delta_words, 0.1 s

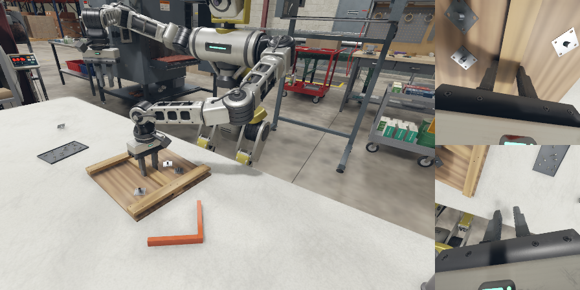R -401 221 842, 0 100 0, -100 0 0, 22. L -217 461 642, 0 100 0, -66 0 -75, 35. Base. Camera 481, 2 48 88, 100 -4 0

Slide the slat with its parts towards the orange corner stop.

R right 0 L right 28 near 3 ccw 1 close 10 B500500500
